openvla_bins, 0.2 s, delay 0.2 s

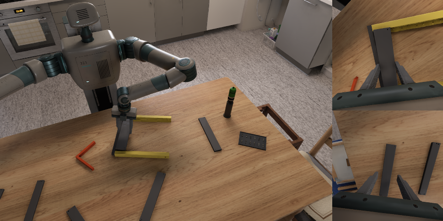R -810 424 1060, 2 70 71, 100 -5 2, 70. L -235 115 1395, -10 73 67, 99 11 2, 56. Base. Camera 1114, -2 -70 -71

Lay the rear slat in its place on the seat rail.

128 128 128 128 128 128 139 128 130 129 131 128 128 91 128 128 128
